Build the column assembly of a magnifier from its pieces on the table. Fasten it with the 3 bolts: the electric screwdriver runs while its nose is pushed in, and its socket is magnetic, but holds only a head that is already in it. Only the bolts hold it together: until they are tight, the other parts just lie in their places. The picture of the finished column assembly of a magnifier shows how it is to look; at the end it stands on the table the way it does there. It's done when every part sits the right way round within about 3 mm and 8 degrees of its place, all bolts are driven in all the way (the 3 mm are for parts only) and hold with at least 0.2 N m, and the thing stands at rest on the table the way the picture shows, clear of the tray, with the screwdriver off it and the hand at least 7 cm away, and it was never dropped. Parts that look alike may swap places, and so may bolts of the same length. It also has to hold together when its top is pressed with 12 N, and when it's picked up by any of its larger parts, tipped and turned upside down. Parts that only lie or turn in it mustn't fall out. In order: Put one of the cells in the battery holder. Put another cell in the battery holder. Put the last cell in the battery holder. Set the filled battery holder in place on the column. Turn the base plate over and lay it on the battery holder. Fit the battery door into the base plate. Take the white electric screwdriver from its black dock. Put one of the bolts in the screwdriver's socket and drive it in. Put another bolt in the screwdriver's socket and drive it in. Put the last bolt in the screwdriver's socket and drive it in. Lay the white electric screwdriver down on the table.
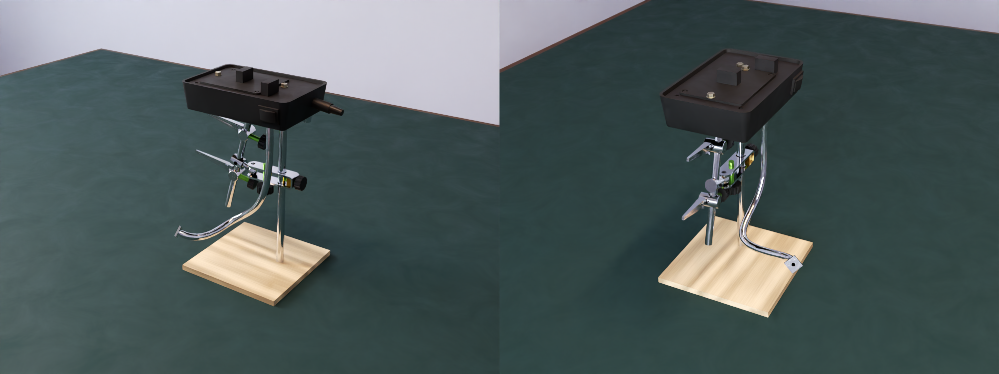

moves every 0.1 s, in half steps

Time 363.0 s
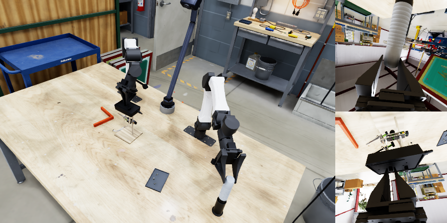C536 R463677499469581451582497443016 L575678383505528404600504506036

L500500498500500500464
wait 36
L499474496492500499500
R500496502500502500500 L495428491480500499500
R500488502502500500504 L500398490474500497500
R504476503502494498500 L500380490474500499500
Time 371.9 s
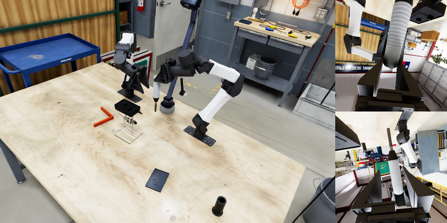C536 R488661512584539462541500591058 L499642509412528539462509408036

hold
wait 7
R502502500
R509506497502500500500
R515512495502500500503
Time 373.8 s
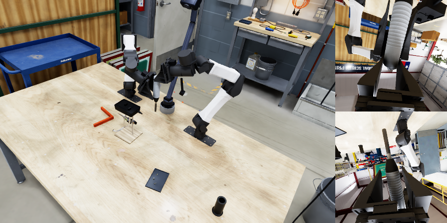C536 R502668509585538464540498592053 L499642509412528539462509408036

R513510494
R509508495500500500503
hold
hold
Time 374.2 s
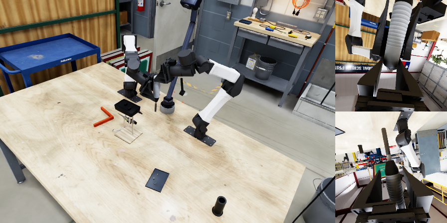C536 R504668508585538464540498592056 L499642509412528539462509408036

R502506498502502500495
hold
R500508498502500500500
hold
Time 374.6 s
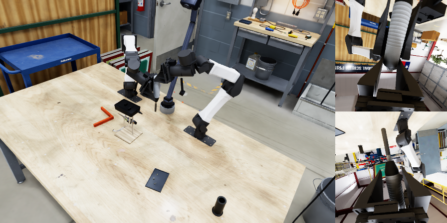C536 R504668508585538463541498591051 L499642509412528539462509408036

hold
hold
R502504500
hold
hold
hold
R500504500
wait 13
R500502500
R500500502502500502500
hold
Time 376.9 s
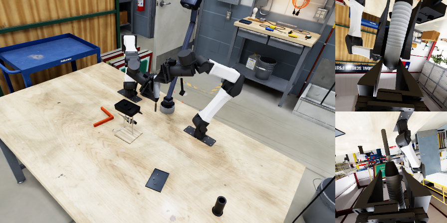C536 R504669508585539464540497592051 L499642509412528539462509408036

R500498500500500502500
R500498498500500502500
R500498498
R500498498500500502500
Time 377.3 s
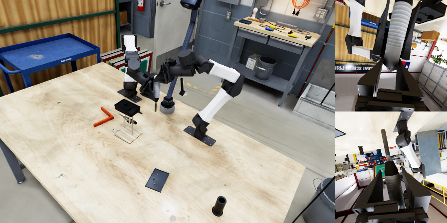C536 R504669508584540464540498592051 L499642509412528539462509408036

hold
R502498498
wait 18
R506496501498500500500
R506496503498498498500
R506494501496498497500
hold
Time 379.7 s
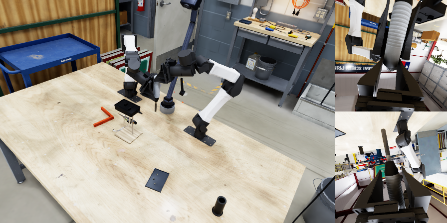C536 R504668508585539464540498592051 L499642509412528539462509408036

hold
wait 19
R506494503498500498460
R506494503498500498460
R504494499498500500460
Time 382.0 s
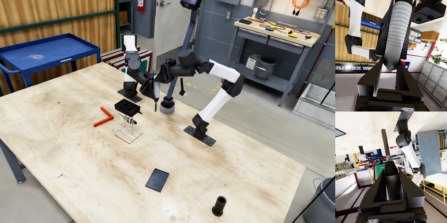C536 R503668508584539463541498591036 L499642509412529539462509408036

R504494501498498498490 L495454503
R504492501498498498490
R506494501498498498490
hold
hold
R504494501
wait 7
R504490501 L495456503492504521500
R503480496492498497500 L495462503493504517500
R505470493489496496500 L495472505494504513500
R507460493485494495500 L496482501496502510500
R509452494481494493500 L498488502497502508516
R509450494 L498488502
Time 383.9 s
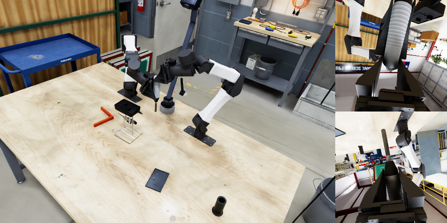C536 R503668508584539463541498591036 L499642509412529538463508408050

hold
hold
L500492502499502504500
L505490495
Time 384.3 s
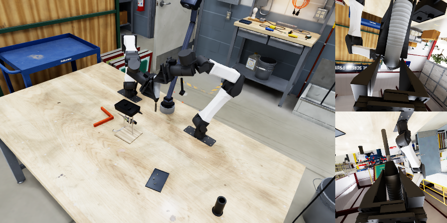C536 R503668508584539463541498591036 L499642509412528539462508408052

L516488491497500504503
L529486483
L540484483
L542482483500500500500
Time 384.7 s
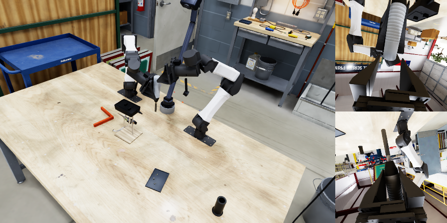C536 R503668508584539463541498591036 L504640505412528538462507408055

L539482487502500500503
L530484491
L521488494
hold
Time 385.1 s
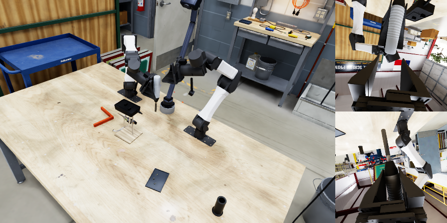C536 R503668508584539463541498591036 L510638503412528538463508408058

hold
hold
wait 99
R506442491477494494500 L500500500
R504428489471494493500 L502502500502500498503
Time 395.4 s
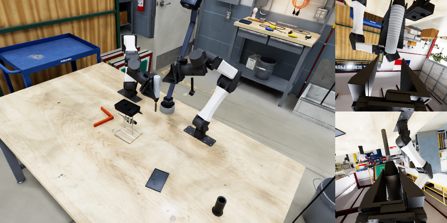C536 R503668508584539463541499591036 L510637503412527538463507407058

R499406482463496493500 L495506491503498496500
R495384473452498494500 L489510480499496494496
R487360469442498496500 L479518460495492491500
R484344473436498497500 L468530442493488484495
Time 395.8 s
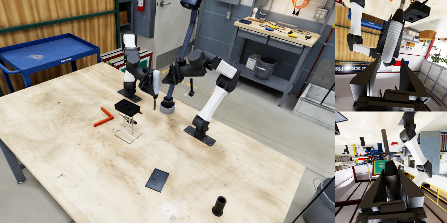C536 R501659504584534457541512590036 L508639500412531535465508407054

R481336478433498498500 L461542424492486478500
R478334484433500498500 L456552413488484474496
R475334492435500499500 L460562406489486470500
R472334499435502501500 L464568402489486468496
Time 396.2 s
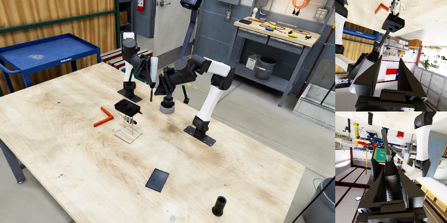C536 R496639500582523447542537582036 L499649483415548524476506403045

R476342508439502501500 L472572408487488467500
R481354515443500502500 L477576413487490467495
R489372518449500501500 L485582414488494465500
R491392519457500501500 L489586415488496465496
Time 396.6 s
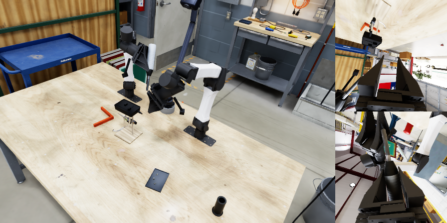C536 R492623499580513442543555571036 L494664466427567514484502401036

R495412517465498500500 L493590415488496463500
R497422516470498499500 L496592416489498461495
L502594417489500461500
L508594420491504460496
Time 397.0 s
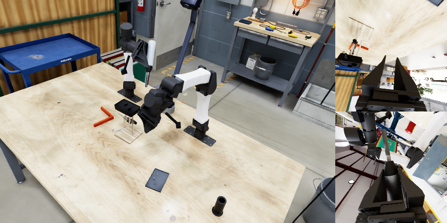C536 R491620500580512441543558569036 L493682449446584506485498401027

R500434512 L514596423491506458500
L519596426491508458496
L528600434493510456500
L533598441495510457496
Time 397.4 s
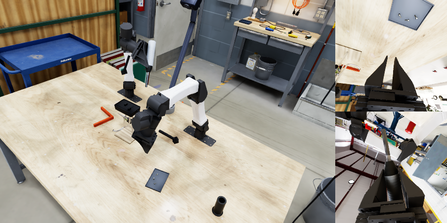C536 R491621500580512441543558569036 L497701435472596503479497402019

L532590447495512460500
L531580453496512463500
L522560465499510471500
L516544476500508480500
